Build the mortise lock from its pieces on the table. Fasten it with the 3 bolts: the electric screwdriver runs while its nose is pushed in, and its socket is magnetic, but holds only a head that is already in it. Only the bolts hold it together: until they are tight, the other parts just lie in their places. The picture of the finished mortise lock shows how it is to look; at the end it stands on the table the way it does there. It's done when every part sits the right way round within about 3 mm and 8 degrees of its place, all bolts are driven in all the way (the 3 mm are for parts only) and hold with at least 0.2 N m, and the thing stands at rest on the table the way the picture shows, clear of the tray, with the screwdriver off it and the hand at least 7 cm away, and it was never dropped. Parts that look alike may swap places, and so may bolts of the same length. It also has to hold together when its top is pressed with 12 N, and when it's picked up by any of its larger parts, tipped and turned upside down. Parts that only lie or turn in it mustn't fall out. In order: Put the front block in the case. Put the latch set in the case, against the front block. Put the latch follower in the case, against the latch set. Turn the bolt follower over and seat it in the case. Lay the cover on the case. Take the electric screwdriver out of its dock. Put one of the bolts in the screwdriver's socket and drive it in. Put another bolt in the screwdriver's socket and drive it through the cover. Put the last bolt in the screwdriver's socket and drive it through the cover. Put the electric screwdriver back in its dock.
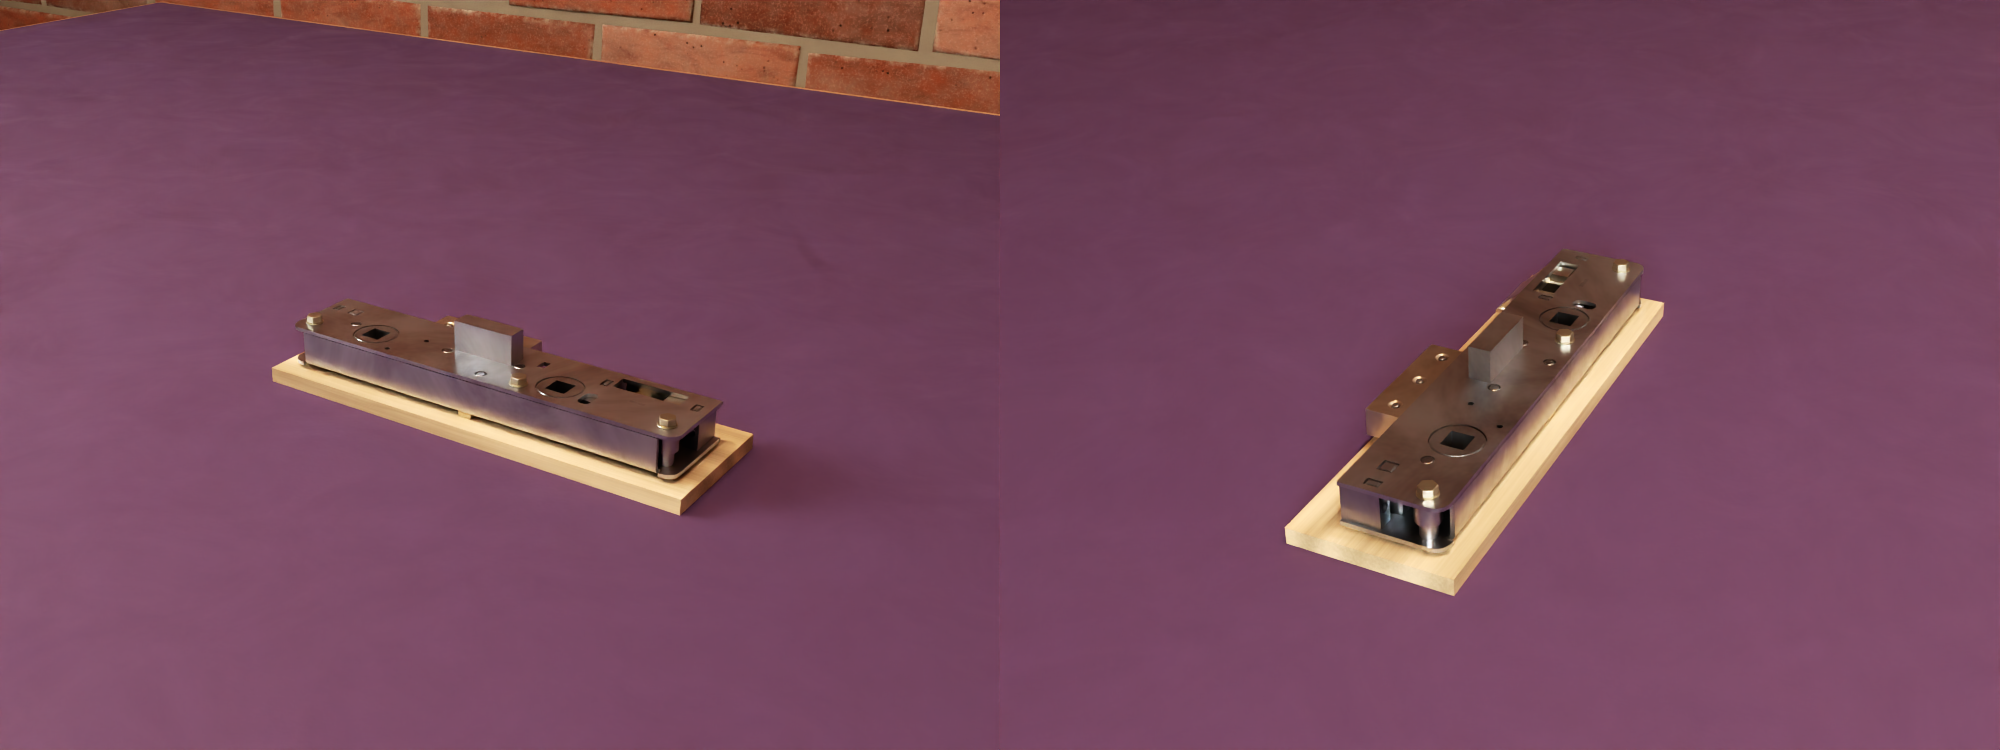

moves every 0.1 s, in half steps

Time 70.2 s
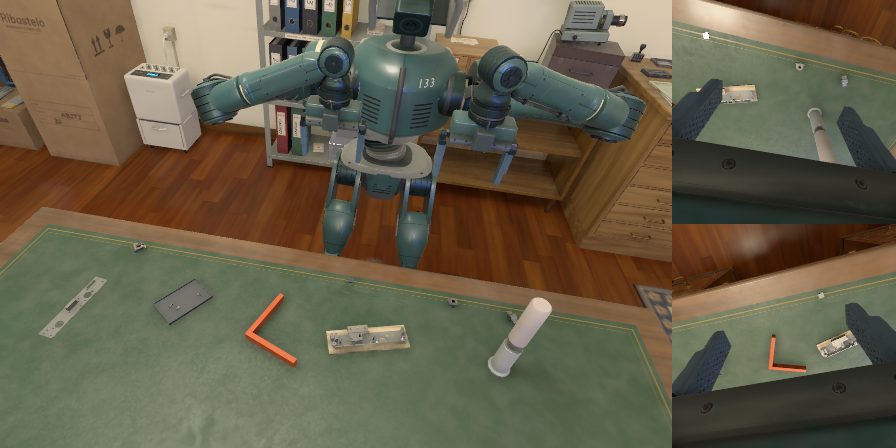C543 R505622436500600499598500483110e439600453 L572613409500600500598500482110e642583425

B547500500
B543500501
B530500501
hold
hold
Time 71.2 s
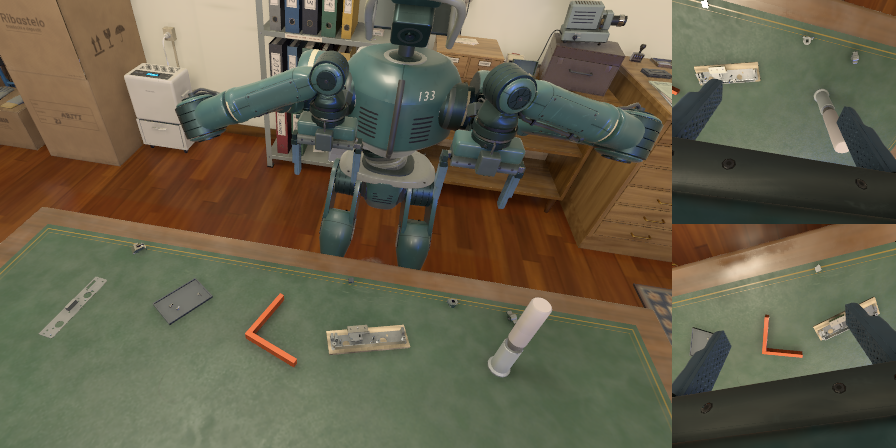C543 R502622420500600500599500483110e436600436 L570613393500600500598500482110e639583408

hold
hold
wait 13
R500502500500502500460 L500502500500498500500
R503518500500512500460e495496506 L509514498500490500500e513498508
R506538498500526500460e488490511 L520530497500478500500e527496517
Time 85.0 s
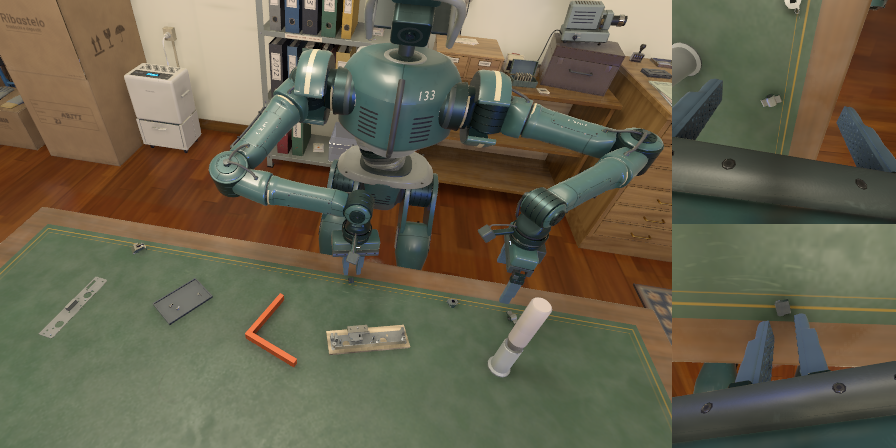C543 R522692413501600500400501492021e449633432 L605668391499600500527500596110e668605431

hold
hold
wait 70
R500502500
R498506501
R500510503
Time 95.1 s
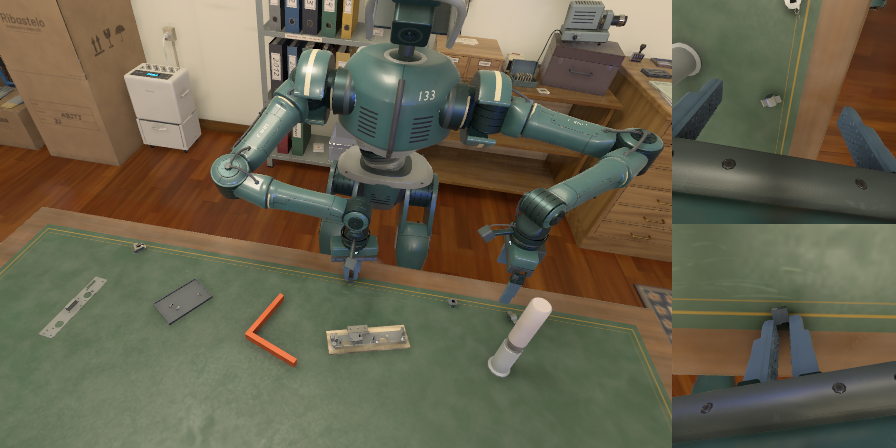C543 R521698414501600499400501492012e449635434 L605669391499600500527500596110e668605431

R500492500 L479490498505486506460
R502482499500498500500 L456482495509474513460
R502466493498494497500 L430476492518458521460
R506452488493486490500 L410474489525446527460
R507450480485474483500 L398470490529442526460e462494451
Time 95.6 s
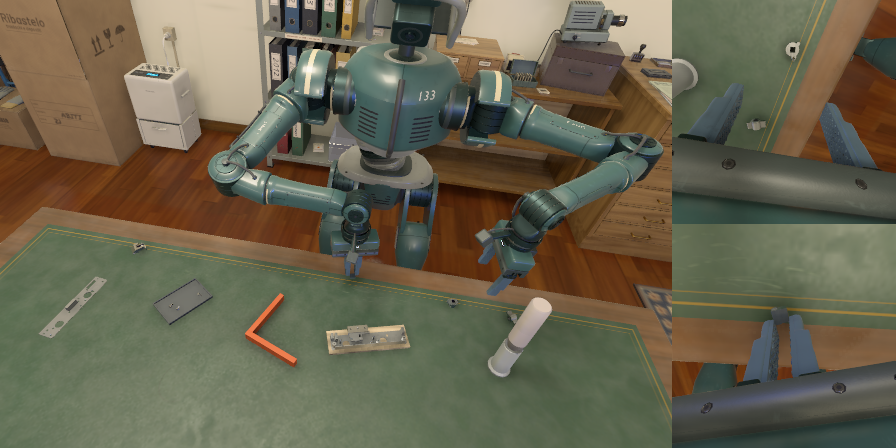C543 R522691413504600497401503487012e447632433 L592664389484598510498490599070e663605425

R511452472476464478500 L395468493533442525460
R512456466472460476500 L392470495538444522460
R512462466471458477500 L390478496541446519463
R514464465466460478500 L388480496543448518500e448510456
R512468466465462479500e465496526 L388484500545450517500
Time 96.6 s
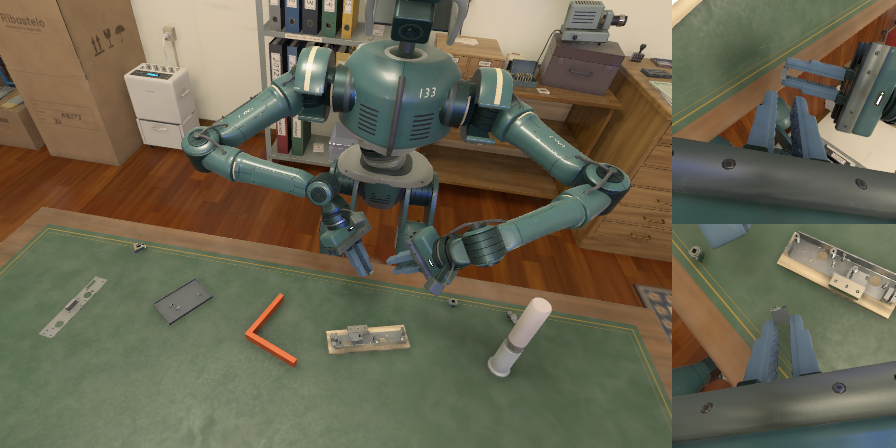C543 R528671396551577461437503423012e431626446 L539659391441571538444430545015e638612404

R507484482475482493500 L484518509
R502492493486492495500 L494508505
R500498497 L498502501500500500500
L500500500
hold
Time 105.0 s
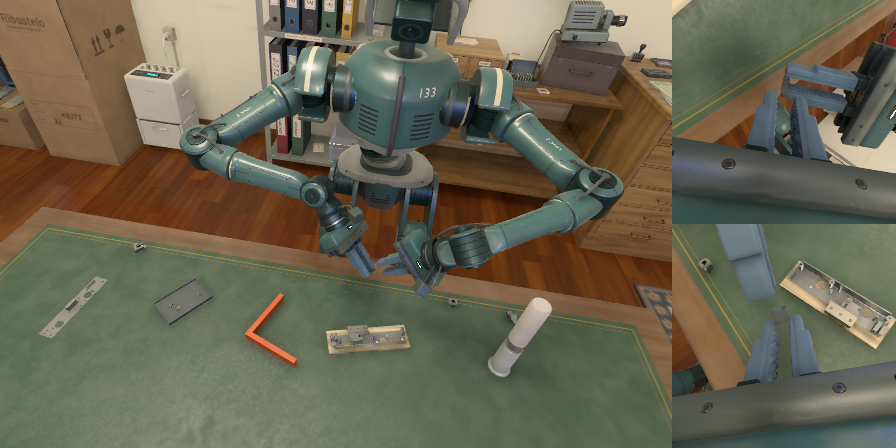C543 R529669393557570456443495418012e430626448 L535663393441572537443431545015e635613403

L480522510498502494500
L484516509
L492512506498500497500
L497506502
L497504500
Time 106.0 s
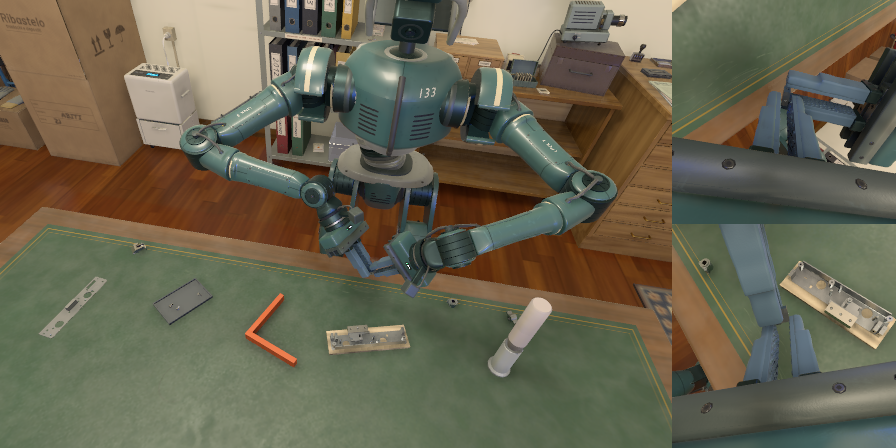C543 R529669393557570456443495418012e430626448 L532667394444574536441433546006e632614402

L500500500
hold
hold
hold
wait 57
R500500500500500500514
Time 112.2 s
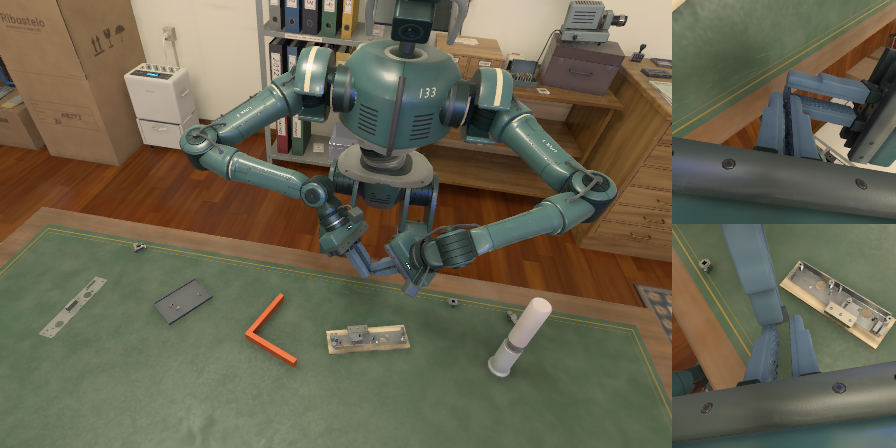C543 R529669393557570456443495418012e430626449 L532667394444574536442433546005e632614402

R500500500500500500507
hold
hold
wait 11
R498498501 L502502499
R497496502 L505506496
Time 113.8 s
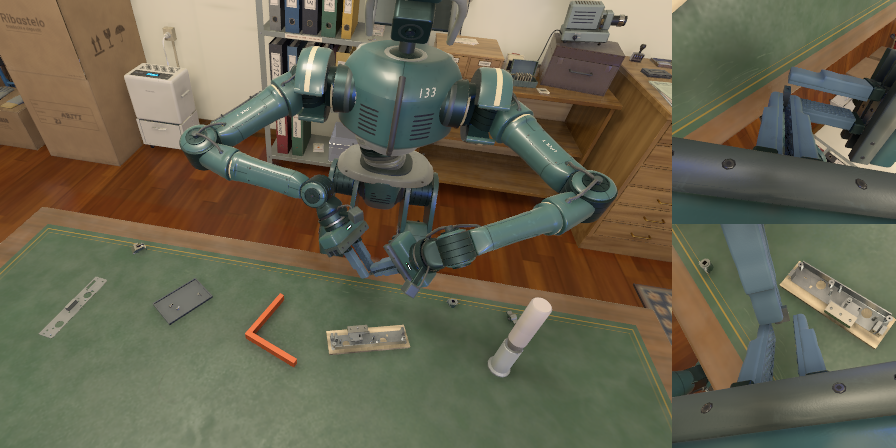C543 R529669393557570456443495418019e430626449 L532667394444574536442433546005e632614402

R494492505 L510514490498502501500
R490488507 L518522484494508502500
R485484511501500502500 L522526479485518503500
R476480518 L519524476470532507500
R465478523505500504500 L514520475462544508500
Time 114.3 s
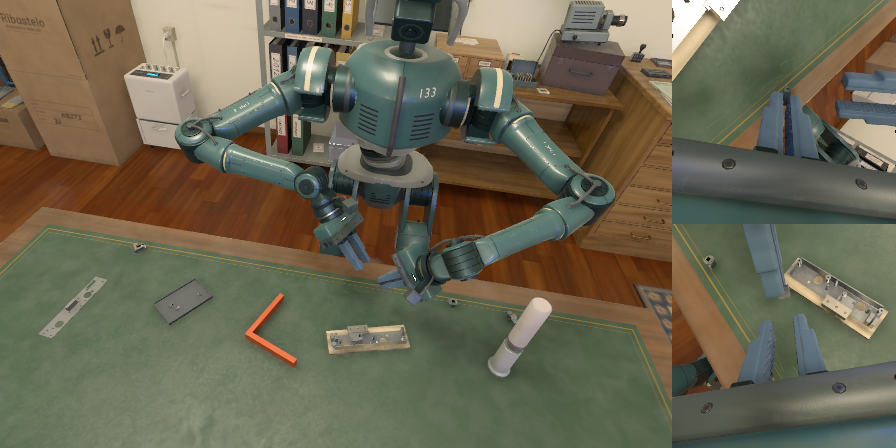C543 R525665397556571457443495418019e427623452 L537673389447577534454440565005e633616402

R451480524509502506500 L509516476460550510500
R442482523512504509500 L508514477460552510500
R438488523514504512500 L506514478460552510500
R437492522515506514500 L506512481462552508500
R434498521518506514500 L506510481463554507500
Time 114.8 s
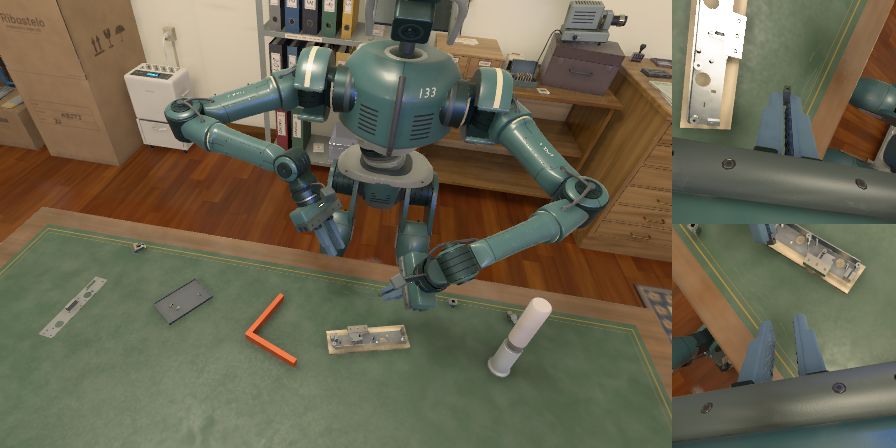C543 R509661403547580463439499420019e420616461 L538676383455585528497467594005e629617401

R434502521518506514500 L507510480465554506500
R433504520516506515500e485474531 L506510481466556505500
R434504519516506515500 L504510482466556505500e484492492
R434506519517508517500 L503510480469556505500
R433508520517508517500 L503510478471558504500
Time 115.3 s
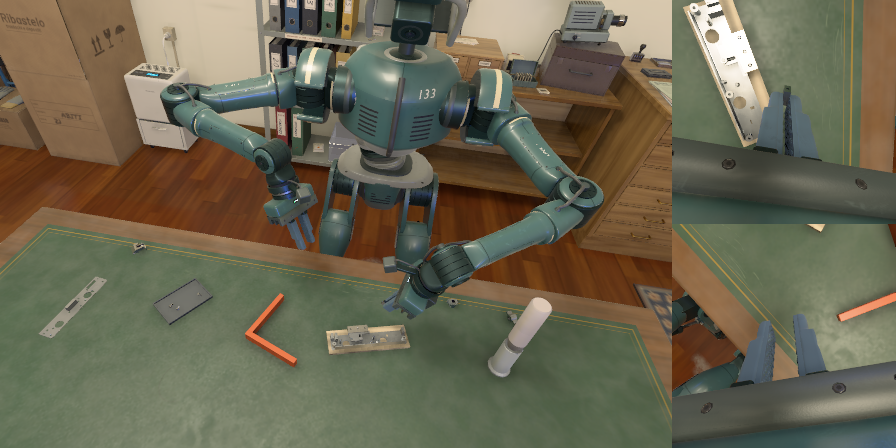C543 R491662408533591474434502424019e416610470 L540679378464590523547496588005e626617400

R433508520517508517500 L503510480472558503500
R433508517517508517500 L504512482471558501500
R433510517517508517500 L504512482471560501500
R433510517517508520500 L503514480473560500500
R433510517517508520500 L503514480476560501500
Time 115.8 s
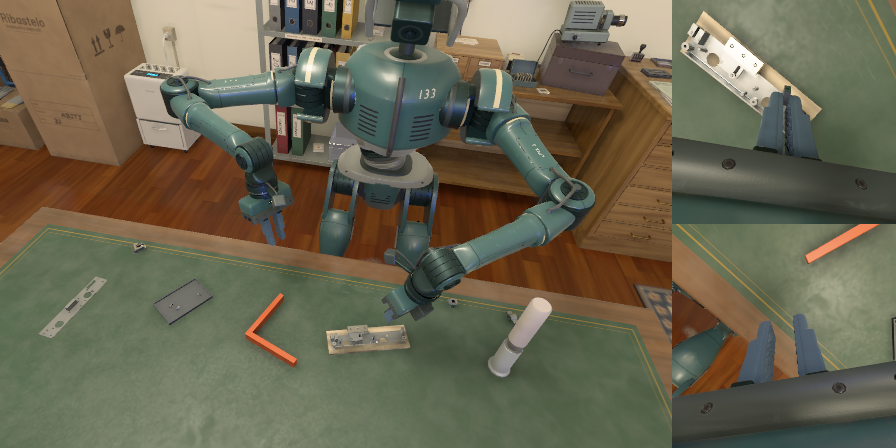C543 R473665413516598487429502430019e414608475 L541682373474595517585515550005e621617398

R436510515516508518500 L501520482477560499500
R437512516516510518500e499490508 L502530486480556497500
R443512514515508517500 L502534489485544496500
R457510512511506515500 L501528494492522499500
R470508510507504510500 L500520497497506500500
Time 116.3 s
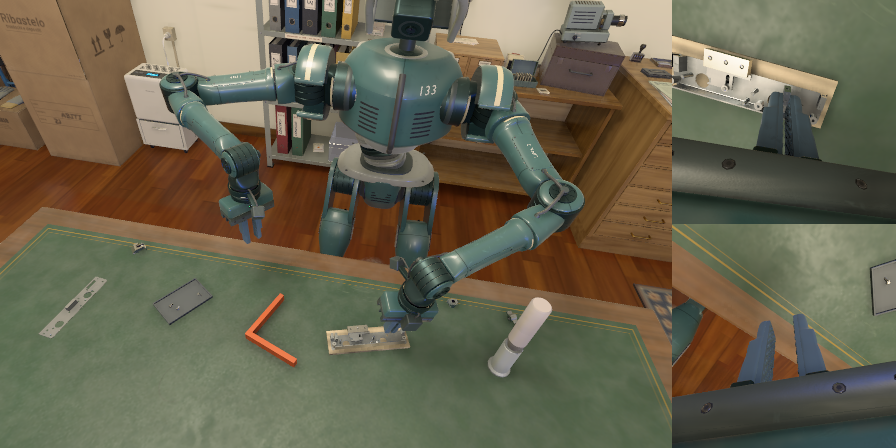C543 R459668416502600498424500435019e414607477 L541689370480597513597518513005e616618398

R485502503504502505500
R496500501
hold
hold
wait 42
L502502499
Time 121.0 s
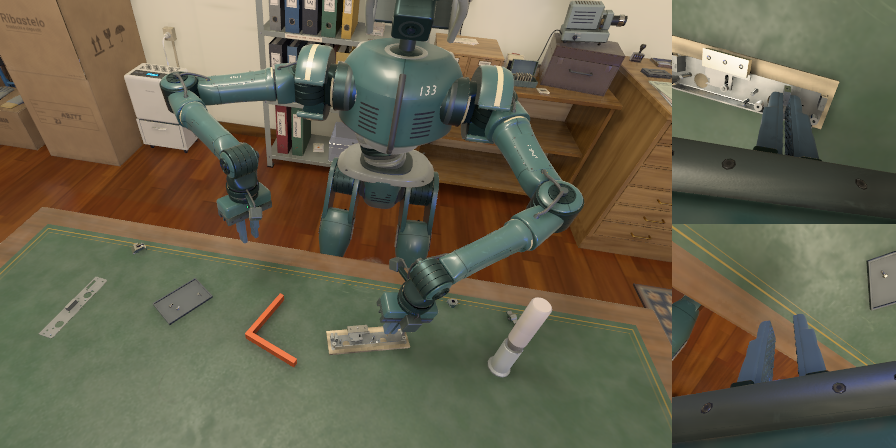C543 R458668417501600499424500436019e414607478 L541689370480597512597518514005e616618398

L502504499498500501500
L500504497
L502504499
L500504500
L500504500
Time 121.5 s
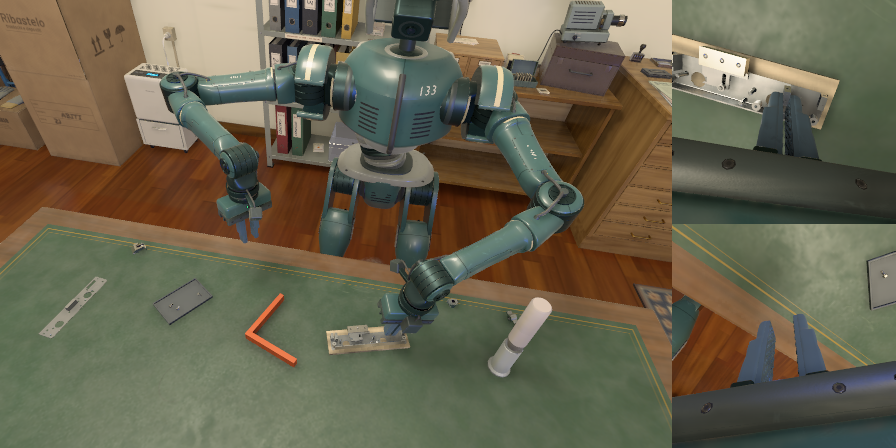C543 R458668417501600499424500436019e414607478 L541691370480597512597518513005e616619398

L500504500
L500506500
L500506500
L500504500
L502504499
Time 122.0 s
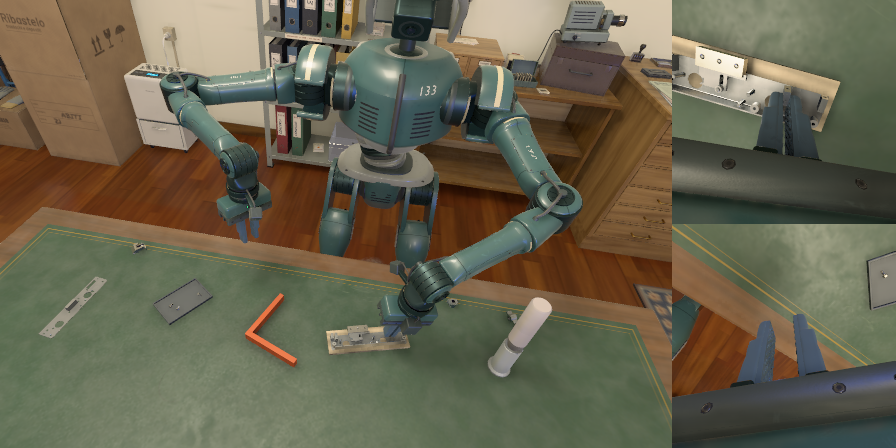C543 R458668417501600499424500436019e414607478 L541692370480597512597518513005e616619398

L502506499
L500506500
L500506500
L500506500
hold
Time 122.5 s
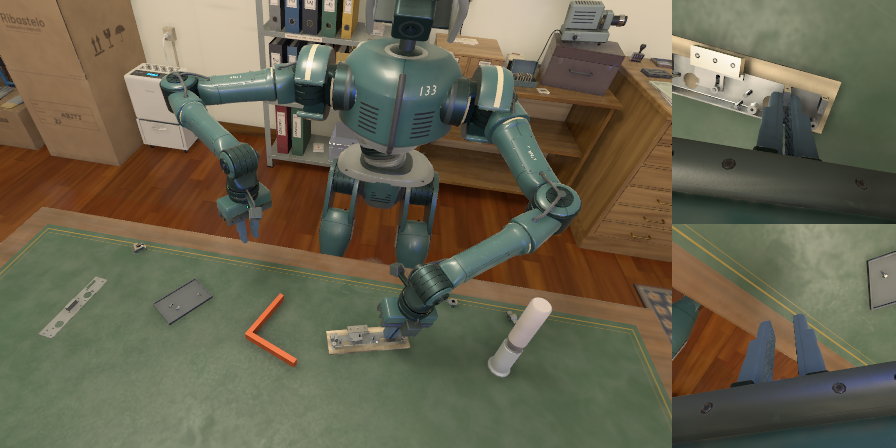C543 R458668417501600499423500436019e414607478 L542693370480597512597518513005e616620398

L498504501
hold
L500504500
L499502498
L499502498
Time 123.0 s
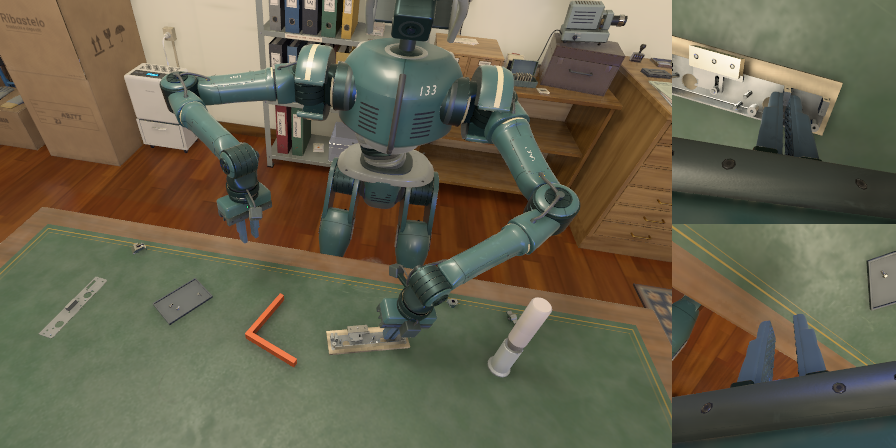C543 R458668417501600499424500436019e414607478 L541694370480597512597518513005e615621398

L500500500
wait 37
L502502499
L503502498
L502502496499500498500
L502502496496500495500
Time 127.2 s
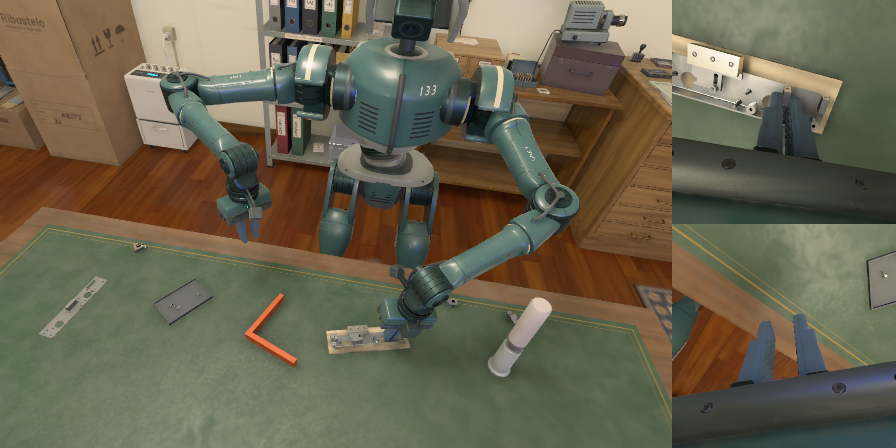C543 R458668417501600499424500436019e414607478 L542694369481597511597518513005e615621398

L500500497493500490500
L500500500489500485500
L500500500489500481500
L498502501487500479500
L497502500489500481500
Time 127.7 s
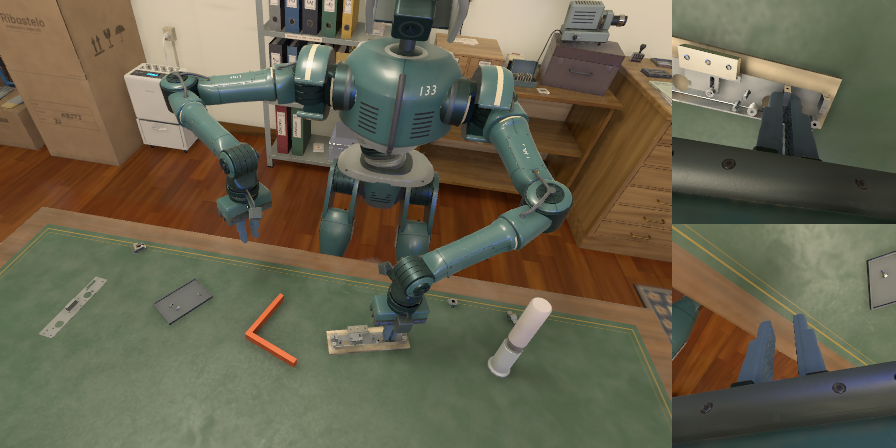C543 R458668417501600499423500436019e414607478 L542694369496600501599504512005e610618397

L498504501
L498504501498500497500
hold
hold
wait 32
L500504500500500500514
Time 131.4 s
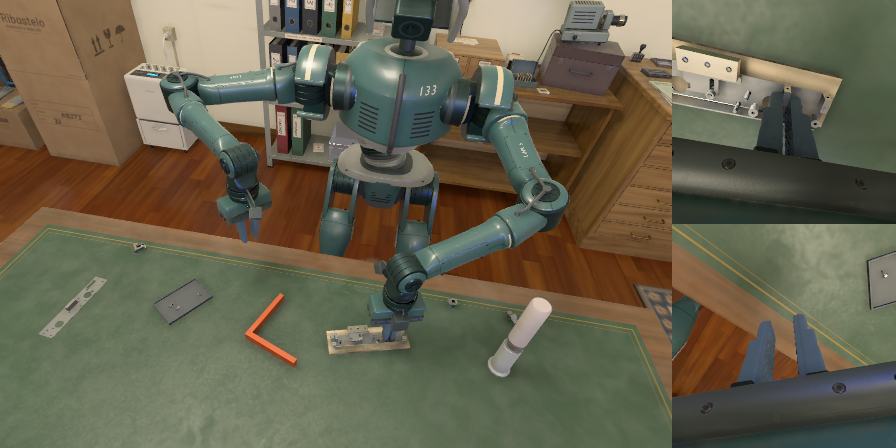C543 R458668417501600499424500436019e414607478 L541694369499600499599501512005e608617397

L500504500500500500506
hold
hold
hold
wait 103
R500500500500500500537
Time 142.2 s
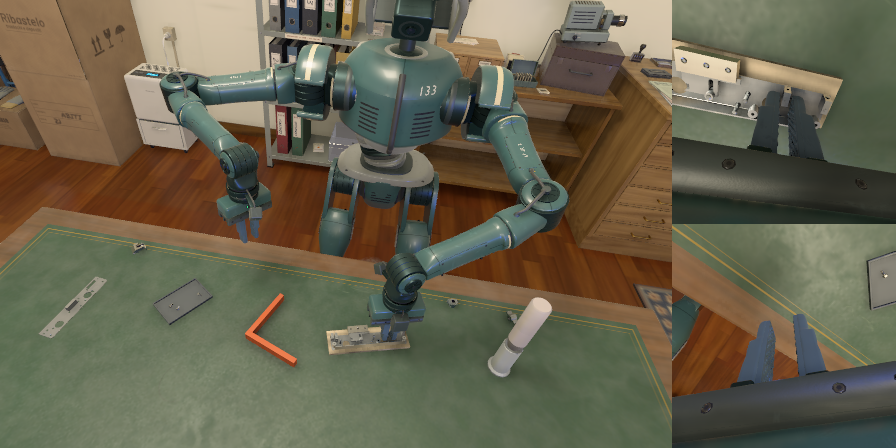C543 R458668417501600499424500436019e414607478 L541695369499600499599501512011e608617397

R490502503 L500494500
R475504506500502500500 L500486500
R452510513500504500500 L498478501
R435514516500504500500 L500470503
R427518519500504500500 L515452507501488502500
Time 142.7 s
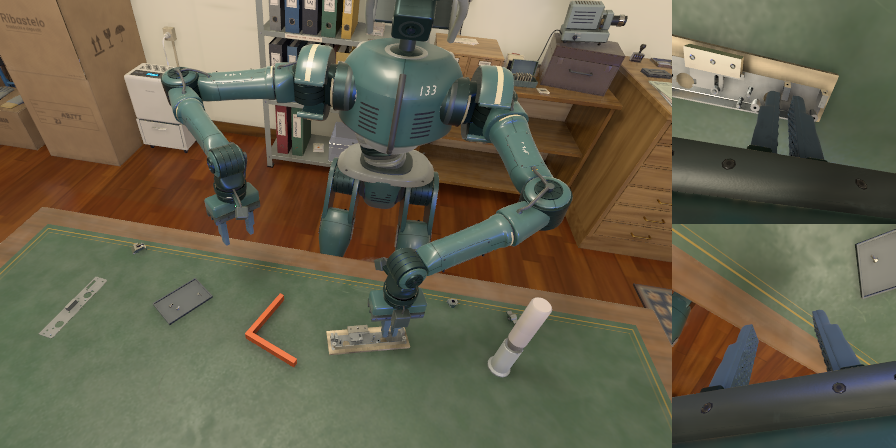C543 R449670419501600499422500437056e412606485 L541691369499600499599501512011e609615396

R425520520500504500500 L537436513501470502500
R425520520500506500500 L556438519500452500500
R424516518 L568452522502442499500
R424516518500504500500 L574464523503436500500
R424516518500506500500 L575470522503434500500
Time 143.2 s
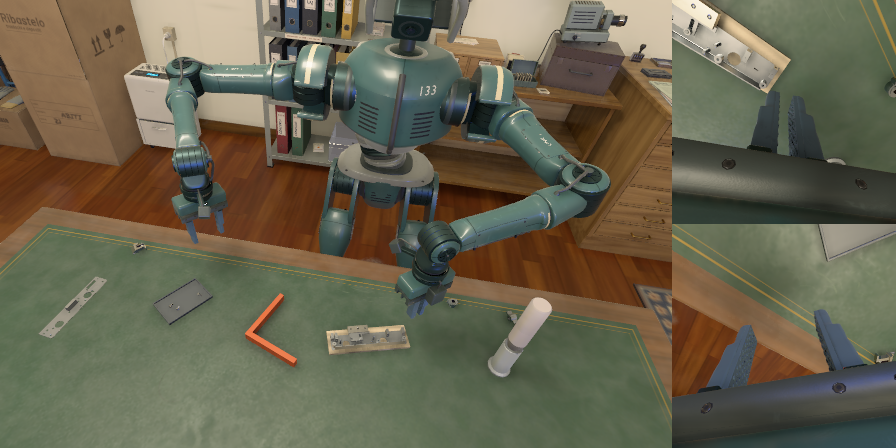C543 R429675424501600499420500440056e412605496 L556677374498600499585502552011e626607399

R424518518 L575474524502434499500
R424518518500504503500 L575480527502434499500
R426518517500506503500 L575484527500434500500
R426516517 L578486525500434500500
R427516519500504500500 L577488523502434499500e566488543
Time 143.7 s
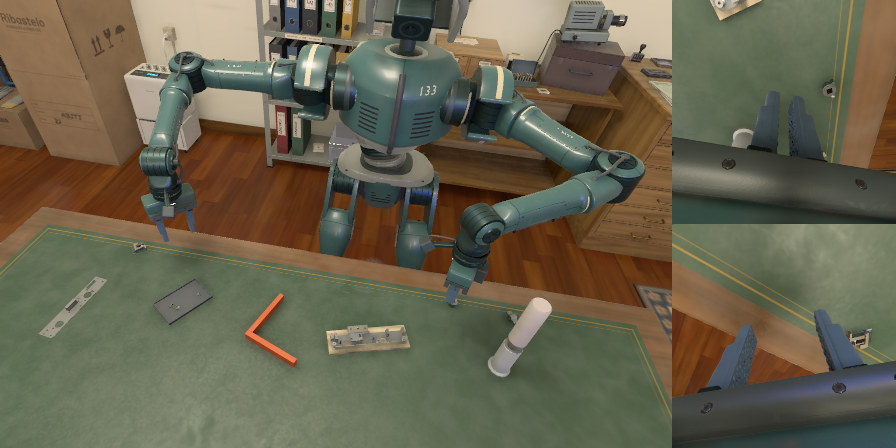C543 R409679429500600499417500444056e412604501 L576671381499600498540502592011e645605408

R427516519500506500500 L577490523503434500500
R427516519500506500500 L575490524503436500500
R427518519500504500500 L573490526502436499500
R427520519500504500500 L573494526502434499500
R425520516501504502500 L575496524502434499500
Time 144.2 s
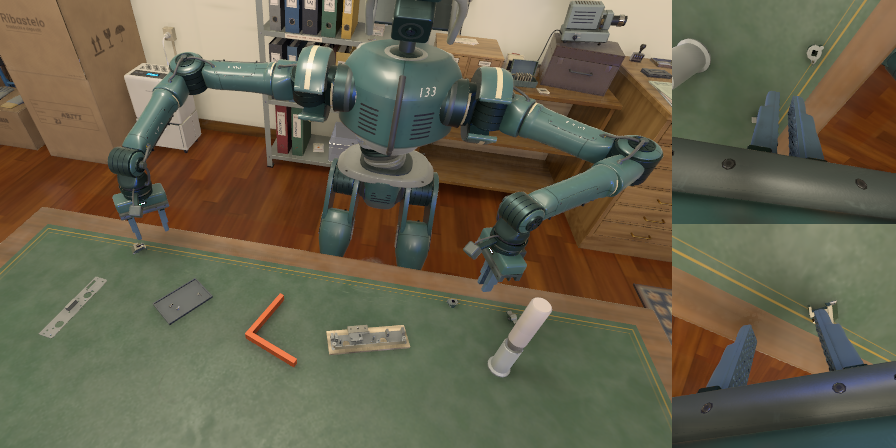C543 R389684434501600499415500448056e412605501 L595669387499600499481501598011e661604422

R437514512500504503500 L564496520502444499500
R453510510498504501500 L548496514500458500500e528492541
R472504509 L527498510500476500500
R488502504
hold
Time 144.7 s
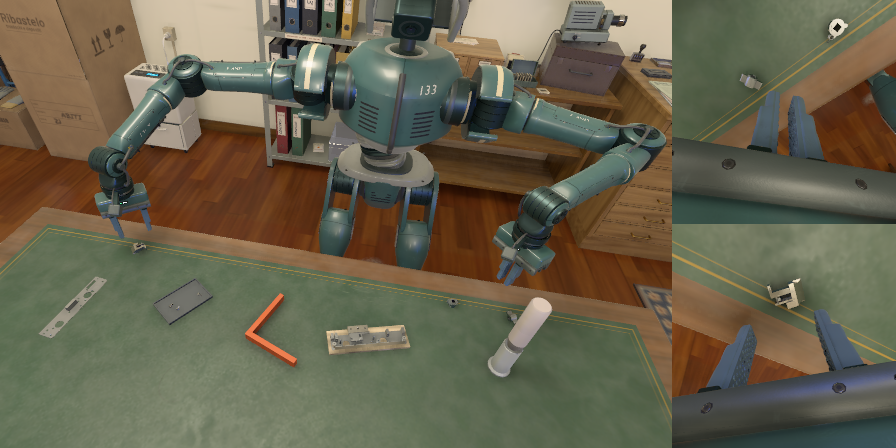C543 R379686436500600499413500450056e412605499 L606668391499600499451501587011e669603432

hold
hold
hold
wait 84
R500500500500500500477
R499500498500490500500
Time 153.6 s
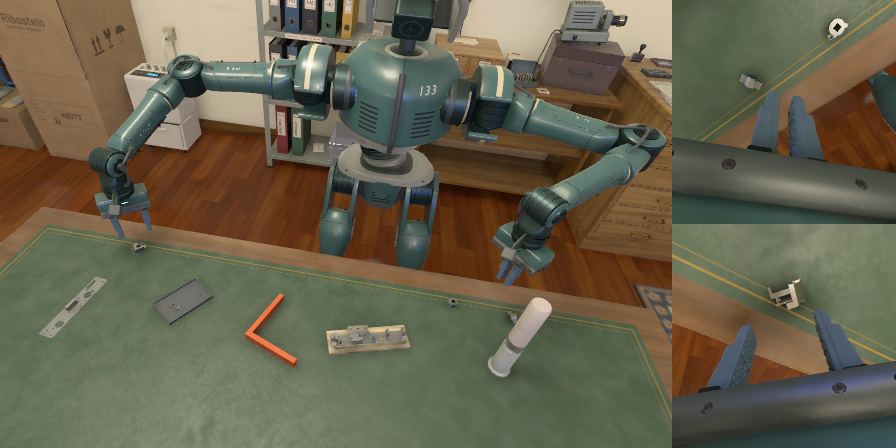C543 R379686436500600499413500450054e412605499 L606668391500600499451500587011e668603432

R498502497500478500500
R496504495500462500500
R497504492500448500500
R496504491500440500500
R496504491500438500500
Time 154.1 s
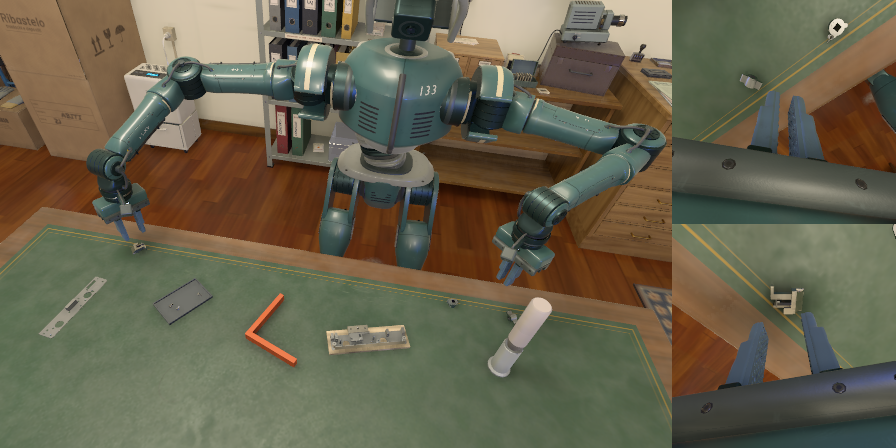C543 R378687435500600499438500422033e412606497 L606668391500600499451500587011e668603432

R496504491500436500500
R496506491500436500500
R494506492501438502500
R494506492500438500500
R493504490500436500500
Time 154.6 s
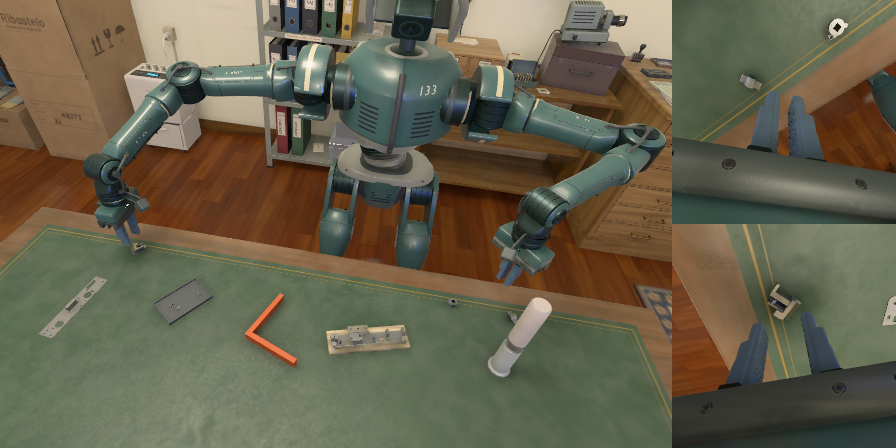C543 R377688432500600500490500400033e412607494 L606668391500600499451500587011e668603432

R495504489500436500500e499498486
R496504491500438500500
R496504491498438501500
R495506494500446500500
R496502495500460500500
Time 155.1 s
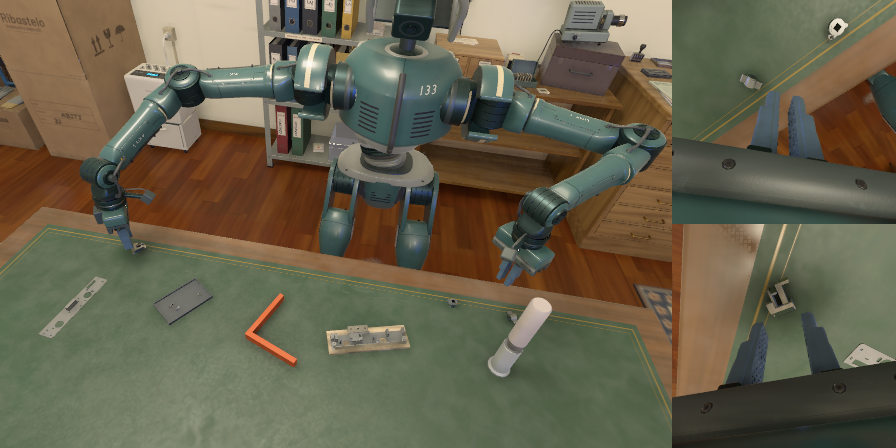C543 R375690430500600500544500410033e412608490 L606668391500600499451500587011e668603432

R499502498500476500500
hold
R500500500
hold
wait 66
R500502500
